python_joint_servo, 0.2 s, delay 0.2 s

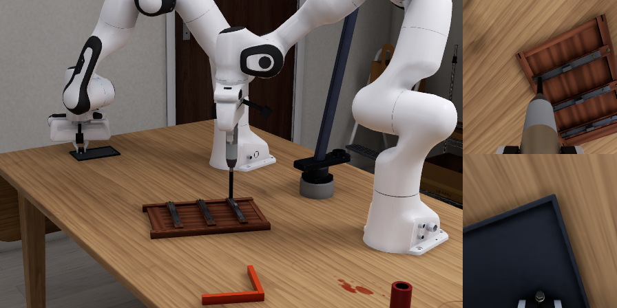R joints -18 34 -22 130 35 21 46, 432 -713 15, 0 0 -100, 91 -42 0, 2. L joints -16 -22 78 142 30 48 -6, 278 -40 214, -1 1 -100, 71 70 0, 32. Camera 1359 1529 774, -54 -78 -31, -83 56 2
right.servo_j([-0.307, 0.586, -0.378, 2.274, 0.605, 0.375, 0.802])
right.gripper.move(0.002)
left.servo_j([-0.286, -0.391, 1.368, 2.482, 0.528, 0.831, -0.107])
left.gripper.move(0.032)

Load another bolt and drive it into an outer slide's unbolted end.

right.gripper.move(0.000)
left.servo_j([-0.289, -0.386, 1.367, 2.479, 0.529, 0.833, -0.110])
left.gripper.move(0.000)
